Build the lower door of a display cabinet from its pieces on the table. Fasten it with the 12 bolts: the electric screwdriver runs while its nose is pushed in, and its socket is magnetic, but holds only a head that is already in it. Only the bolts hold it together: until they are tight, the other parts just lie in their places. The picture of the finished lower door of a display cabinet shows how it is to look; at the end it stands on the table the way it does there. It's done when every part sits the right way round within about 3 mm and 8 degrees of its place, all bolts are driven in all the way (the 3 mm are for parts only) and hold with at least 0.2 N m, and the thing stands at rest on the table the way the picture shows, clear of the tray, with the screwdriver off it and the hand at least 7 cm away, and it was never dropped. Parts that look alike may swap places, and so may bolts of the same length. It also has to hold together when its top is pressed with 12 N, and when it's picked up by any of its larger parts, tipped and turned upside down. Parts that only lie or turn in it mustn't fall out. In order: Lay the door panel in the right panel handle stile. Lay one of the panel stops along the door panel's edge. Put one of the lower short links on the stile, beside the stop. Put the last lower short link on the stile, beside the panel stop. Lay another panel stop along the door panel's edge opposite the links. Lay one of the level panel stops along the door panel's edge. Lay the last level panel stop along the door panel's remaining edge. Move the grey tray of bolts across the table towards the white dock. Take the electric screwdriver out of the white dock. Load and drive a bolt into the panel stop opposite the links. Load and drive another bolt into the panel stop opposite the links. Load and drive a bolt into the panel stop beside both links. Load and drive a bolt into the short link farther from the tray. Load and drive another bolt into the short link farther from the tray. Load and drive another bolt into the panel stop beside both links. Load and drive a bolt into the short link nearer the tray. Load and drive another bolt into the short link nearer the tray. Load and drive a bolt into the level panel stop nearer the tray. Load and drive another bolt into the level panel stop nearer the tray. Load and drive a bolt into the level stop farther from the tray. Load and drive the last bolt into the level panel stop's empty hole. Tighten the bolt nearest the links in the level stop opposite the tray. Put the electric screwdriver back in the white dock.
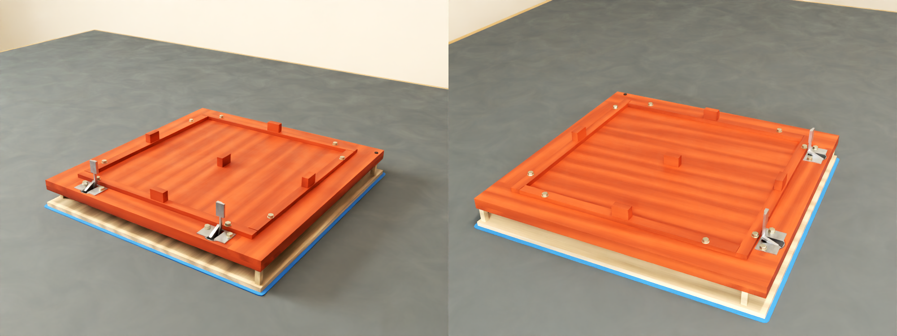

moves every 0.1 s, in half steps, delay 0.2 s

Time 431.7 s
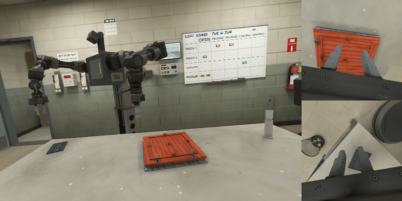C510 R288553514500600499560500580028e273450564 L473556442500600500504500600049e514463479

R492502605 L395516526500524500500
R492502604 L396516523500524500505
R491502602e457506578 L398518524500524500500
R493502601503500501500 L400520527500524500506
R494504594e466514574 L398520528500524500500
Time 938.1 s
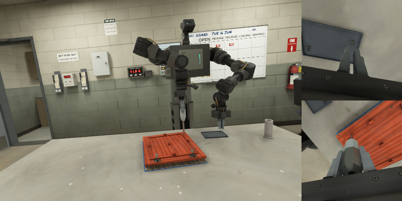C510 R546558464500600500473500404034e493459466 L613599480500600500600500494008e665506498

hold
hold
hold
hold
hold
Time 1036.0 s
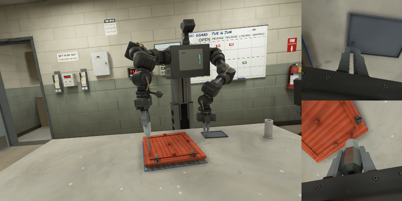C510 R490558415501600500472500404034e479463471 L584602472500600501599500485000e631512502

L499516503
hold
R501506502
L500500500
L503500501
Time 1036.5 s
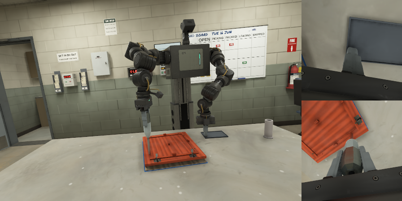C510 R490558416501600500472500404034e480463471 L583606473500600501599500485000e631513503

R500506500 L509500500
L515500499
R501506502 L517500499
L517502499
L513502500
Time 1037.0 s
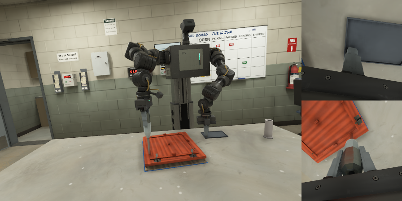C510 R490558416501600499472500404034e479463471 L585606474500600500599500485000e633514503

R500506500
R500508500 L504500500
L500494500500498500514
L496480497500490500508
L492468493500482500500
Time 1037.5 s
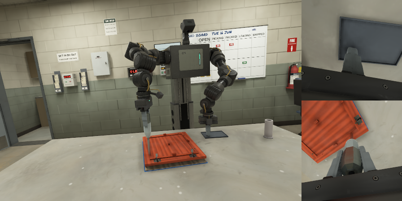C510 R490559416501600499472500404034e479463471 L588606474500600500599500485000e636514502

L490464487500474500500
R498506501 L490472489500474500500
L492484493500484500500
hold
hold
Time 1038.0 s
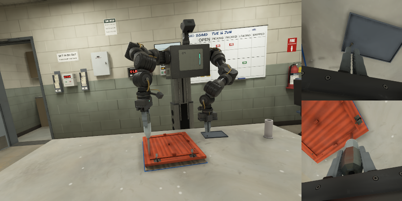C510 R490559416501600499472500404034e479463471 L586599472500600500600500503006e635512501

hold
hold
hold
hold
hold
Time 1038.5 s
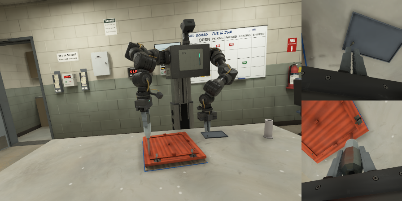C510 R490559416501600499472500404034e479463471 L586599472500600500600500503006e635512501

hold
hold
hold
hold
hold
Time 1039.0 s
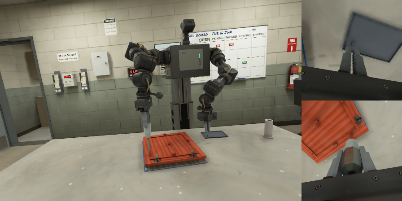C510 R490559416501600499472500404034e479463471 L586599472500600500600500503006e635512501

hold
hold
hold
hold
hold
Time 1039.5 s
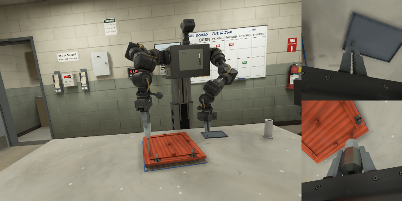C510 R490559416501600499472500404034e479463471 L586599472500600500600500503006e635512501

hold
hold
hold
hold
hold
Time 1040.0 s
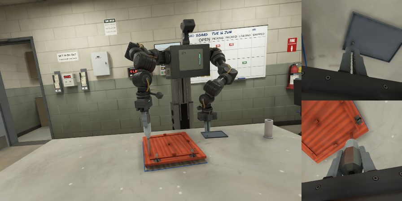C510 R490559416501600499472500404034e479463471 L586599472500600500600500503006e635512501

hold
hold
hold
hold
hold
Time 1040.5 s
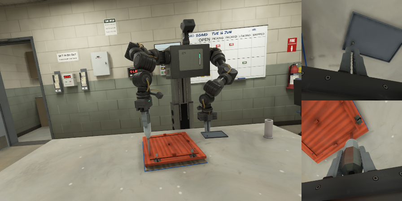C510 R490559416501600499472500404034e479463471 L586599472500600500600500503006e635512501

hold
hold
hold
hold
hold
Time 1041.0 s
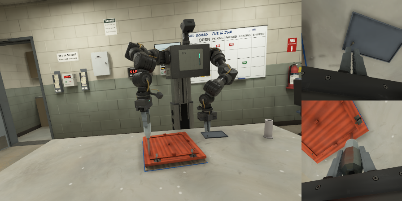C510 R490559416501600499472500404034e479463471 L586599472500600500600500503006e635512501

hold
hold
hold
hold
hold
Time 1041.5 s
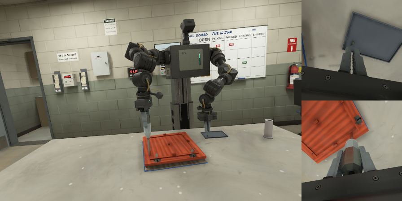C510 R490559416501600499472500404034e479463471 L586599472500600500600500503006e635512501

hold
hold
hold
hold
hold
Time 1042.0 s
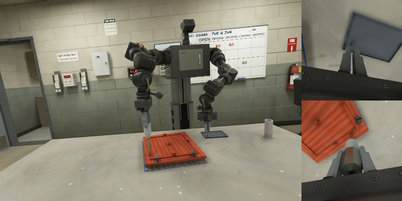C510 R490559416501600499472500404034e479463471 L586599472500600500600500503006e635512501

hold
hold
hold
hold
hold
hold
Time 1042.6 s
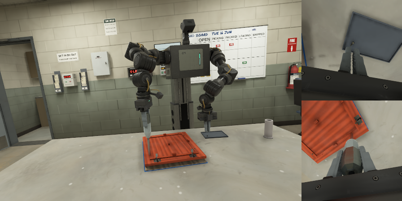C510 R490559416501600499472500404034e479463471 L586599472500600500600500503006e635512501

hold
hold
hold
hold
hold
hold
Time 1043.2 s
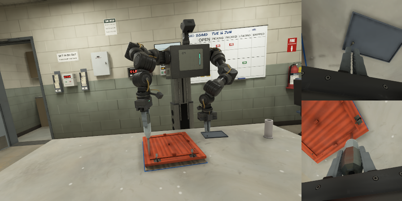C510 R490559416501600499472500404034e479463471 L586599472500600500600500503006e635512501

hold
hold
hold
hold
hold
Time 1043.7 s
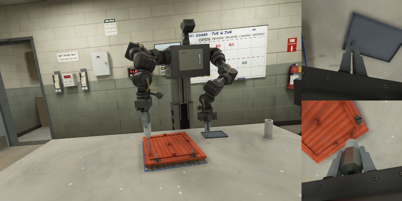C510 R490559416501600499472500404034e479463471 L586599472500600500600500503006e635512501

hold
hold
hold
hold
hold
hold
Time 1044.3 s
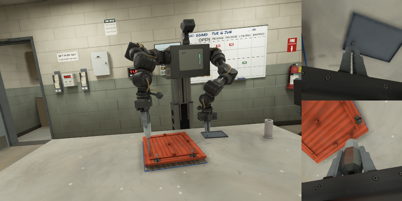C510 R490559416501600499472500404034e479463471 L586599472500600500600500503006e635512501

hold
hold
hold
hold
hold
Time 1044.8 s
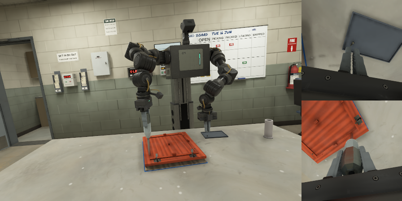C510 R490559416501600499472500404034e479463471 L586599472500600500600500503006e635512501

hold
hold
hold
hold
hold
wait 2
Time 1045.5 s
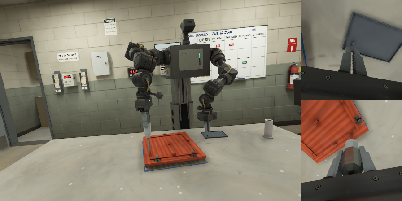C510 R490559416501600499472500404034e479463471 L586599472500600500600500503006e635512501

hold
hold
hold
hold
hold
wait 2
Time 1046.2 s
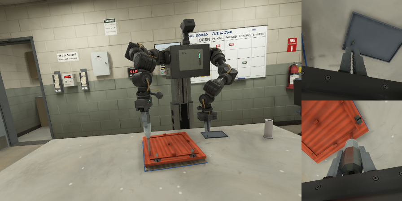C510 R490559416501600499472500404034e479463471 L586599472500600500600500503006e635512501

hold
hold
hold
hold
hold
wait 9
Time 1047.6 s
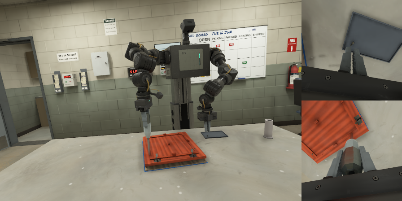C510 R490559416501600499472500404034e479463471 L586599472500600500600500503006e635512501

hold
hold
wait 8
R500504500 L500502500500502500500
R500500500 L500510500500506500500
R500494500 L499518498500512500500
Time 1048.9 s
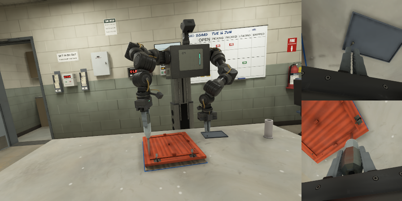C510 R490559416501600499472500404034e479463471 L586599472500600500600500503006e635512501

R501484502 L498528496500520500500
R501470502 L496532497500524500500
R501454502 L496530502500520500500
R502448504 L499524503498514501500
R501452502 L500516500
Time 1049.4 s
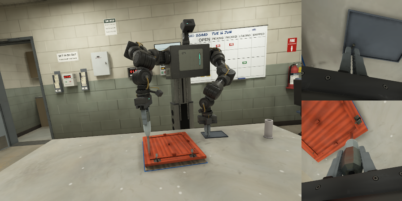C510 R490555415501600499472500404034e478461472 L585605471500600501599500488006e632513502

R500462500 L502512499
R499472498 L502510499
R500482500
hold
hold
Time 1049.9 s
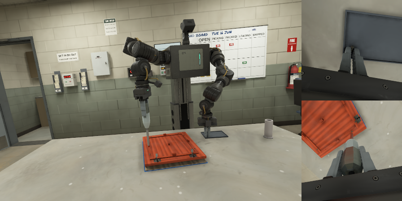C510 R490546416501600500472500404034e477456473 L585608471500600500599500484006e631514503

hold
L502500499500500500497
hold
R500496500
hold
hold
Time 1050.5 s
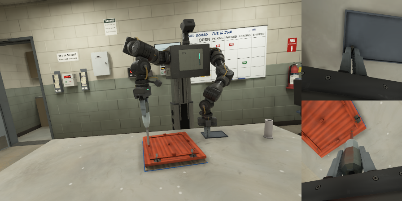C510 R490545416501600500472500404034e477455473 L585608471500600500599500484002e631514503

hold
hold
L501500502500500500505
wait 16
L500496500
L500490500
L500478500498502501500
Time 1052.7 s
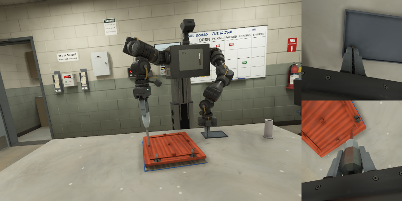C510 R490545416501600500472500404034e477455473 L585608471500600500599500484002e631514503

L500468500498506501500
L499464498498518505500
L496464495496532511500e541482483
L495470494490550516500
L491476491485568520500
